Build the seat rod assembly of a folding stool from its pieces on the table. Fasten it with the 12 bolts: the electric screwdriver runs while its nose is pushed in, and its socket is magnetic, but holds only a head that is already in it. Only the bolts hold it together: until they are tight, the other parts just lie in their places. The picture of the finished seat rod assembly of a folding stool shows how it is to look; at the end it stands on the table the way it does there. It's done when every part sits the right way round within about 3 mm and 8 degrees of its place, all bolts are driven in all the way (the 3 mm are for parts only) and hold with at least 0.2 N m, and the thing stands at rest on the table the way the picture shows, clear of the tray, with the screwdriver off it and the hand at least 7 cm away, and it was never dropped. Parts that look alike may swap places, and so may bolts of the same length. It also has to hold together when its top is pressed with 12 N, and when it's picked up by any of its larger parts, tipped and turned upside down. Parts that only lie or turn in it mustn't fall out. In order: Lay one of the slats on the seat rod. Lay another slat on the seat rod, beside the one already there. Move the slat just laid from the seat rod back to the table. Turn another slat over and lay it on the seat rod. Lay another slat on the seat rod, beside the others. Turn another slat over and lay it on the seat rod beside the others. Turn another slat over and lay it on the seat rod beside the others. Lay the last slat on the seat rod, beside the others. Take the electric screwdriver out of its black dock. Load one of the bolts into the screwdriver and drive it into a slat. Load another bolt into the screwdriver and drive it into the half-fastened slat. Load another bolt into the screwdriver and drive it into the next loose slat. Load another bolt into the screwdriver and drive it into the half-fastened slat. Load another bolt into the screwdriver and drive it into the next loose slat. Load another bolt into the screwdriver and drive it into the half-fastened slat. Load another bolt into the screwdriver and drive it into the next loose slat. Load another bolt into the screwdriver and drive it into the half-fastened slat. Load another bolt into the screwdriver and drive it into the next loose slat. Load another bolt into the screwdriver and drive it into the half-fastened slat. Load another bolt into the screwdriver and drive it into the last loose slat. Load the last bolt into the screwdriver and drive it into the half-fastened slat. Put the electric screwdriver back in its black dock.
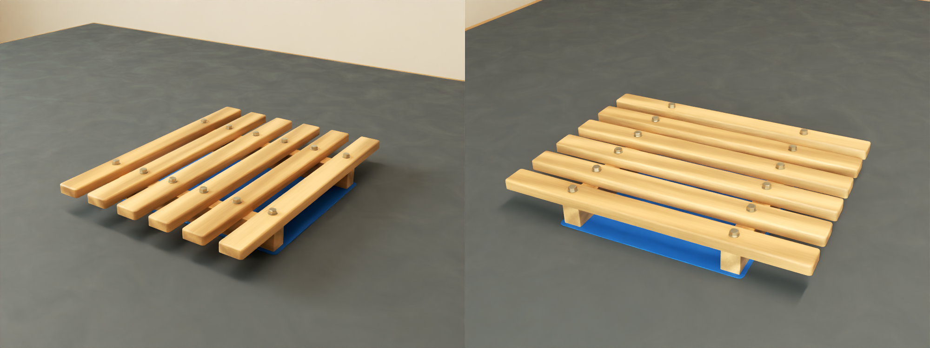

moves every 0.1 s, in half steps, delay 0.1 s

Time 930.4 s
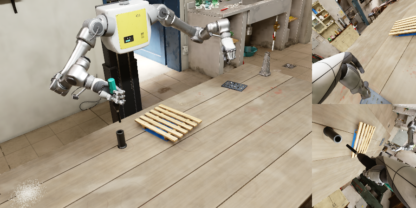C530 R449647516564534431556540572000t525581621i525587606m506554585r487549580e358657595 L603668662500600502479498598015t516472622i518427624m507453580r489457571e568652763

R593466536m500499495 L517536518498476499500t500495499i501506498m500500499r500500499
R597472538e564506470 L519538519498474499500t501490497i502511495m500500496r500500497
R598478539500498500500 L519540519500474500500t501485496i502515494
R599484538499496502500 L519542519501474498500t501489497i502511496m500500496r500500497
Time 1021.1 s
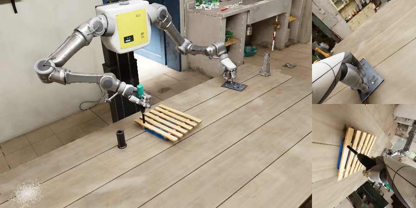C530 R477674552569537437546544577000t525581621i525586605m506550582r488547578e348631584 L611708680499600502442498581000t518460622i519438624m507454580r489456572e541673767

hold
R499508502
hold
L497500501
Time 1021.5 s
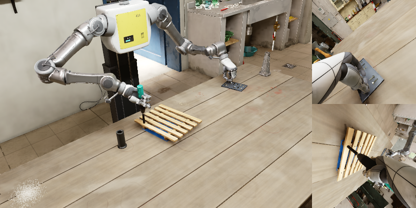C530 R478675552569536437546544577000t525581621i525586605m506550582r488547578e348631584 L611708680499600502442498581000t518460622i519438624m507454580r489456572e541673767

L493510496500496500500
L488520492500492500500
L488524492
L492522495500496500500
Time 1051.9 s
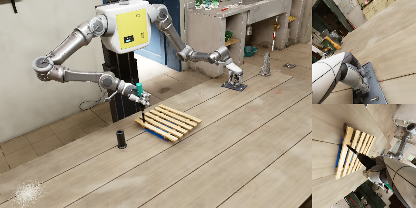C530 R478672552571535439544545578000t525580621i525585605m506549581r488547578e347627582 L619712670499600501420499560000t518460623i519438624m507454580r489457572e541679749

L499510502
L499506502
L497506501
L497506501
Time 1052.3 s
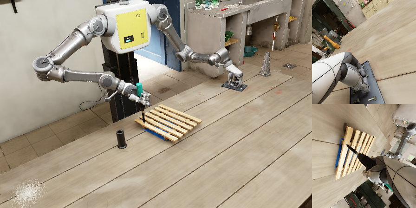C530 R478672552571535439544545578000t525580621i525585605m506549581r488547578e347627582 L619715670499600501420498560000t518460623i519438624m507454580r489457572e540680748

L499506502
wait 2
Lt500499499i500501500
Li500502500
Lt500497500
Lt501496500i501505500
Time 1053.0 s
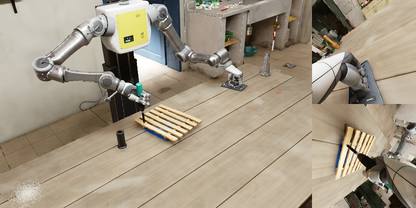C530 R477672552571535439544545578000t525580621i525585605m506549581r488547578e347627582 L619716670499600501420499560000t518460622i519439623m507454580r489457572e540680748

Lt501496500
Lt500496500i500504500
Lt500498499i500501499m500499500r500500499
Lt500495498i500503498m500500497r500500497
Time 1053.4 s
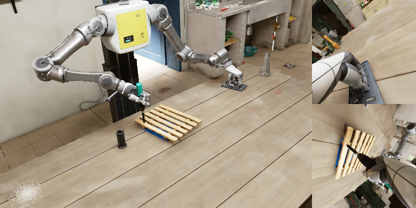C530 R477672552571535439544545578000t525580621i525585605m506549581r488547578e347627582 L619716670499600501420499560000t518457623i520442624m507453580r489457572e540680748

Lt500496498
Lt501495498i501504498m500500496r500500497
L499500502i501504499m500500497r500500497
L499496502m500500497r500499497
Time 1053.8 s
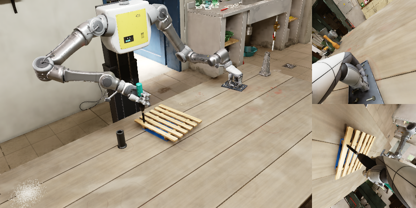C530 R477672552571535439544545578000t525580621i525585605m506549581r488547578e347627582 L619716670499600501420498560000t519456622i520442623m507453577r489457568e540680748

L499490502t500495498m500500498
L501482503t500495498i500505497m500500498
L502474501t500494498m500499498r500499498
L502466501t501493498i501506497m500499497
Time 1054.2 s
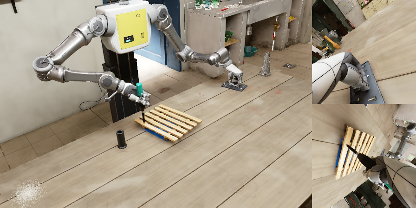C530 R478672552571535439544545578000t525580621i525585605m506549581r488547578e347627582 L619713670499600501420498560000t519455622i520443623m507453574r489456566e540680748

L501466503t500492497r500499498
Lt500492497i501507496m500500497r500499498
L499494502t501492496i502509495r500499498
Lt501491496m500500498r500499498
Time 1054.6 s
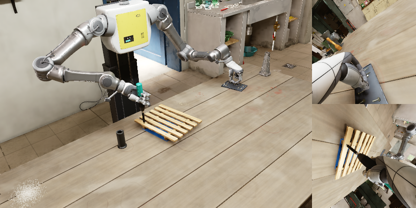C530 R477672552571535439544545578000t525580621i525585605m506549581r488547578e347627582 L619708670499600501420498560000t519455622i519443623m507452571r489454563e542679749

Lt501491496m500499498r500500498
Lt500491496
Lt501491496r500500499
Lt501492496
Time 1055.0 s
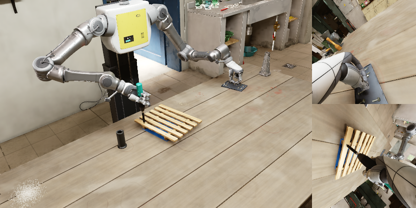C530 R478672552571535439544545578000t525580621i525585605m506549581r488547578e347627582 L619708670499600501420498560000t519455622i521443623m507451568r489454561e542679749

Lt501492496
Lt501492497
Lt501492497
Lt501492497
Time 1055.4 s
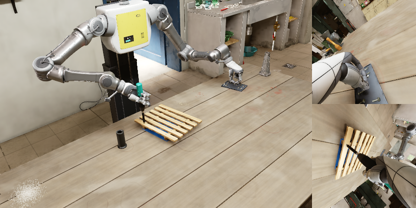C530 R478672552571535439544545578000t525580621i525585605m506549581r488547578e347627582 L619708670499600501420498560000t519454622i521443624m507451568r489454561e542679749

Lt501492497
Lt501492497
Lt501492497
Lt501492497
Lt501492497
Lt501492497
Lt501492497
Lt501492497
Lt501492497
Lt501492497
Lt501492497
Lt501492497
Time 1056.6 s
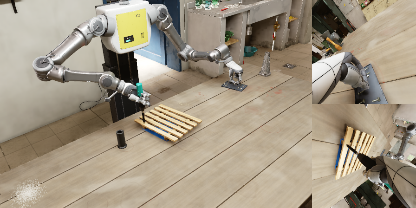C530 R478672552571535439544545578000t525580621i525585605m506549581r488547578e347627582 L619708670499600501420498560000t519454622i521442624m507451568r489454561e542679749

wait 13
Lt501493497
hold
hold
hold
hold
hold
hold
Li501510494
hold
hold
hold
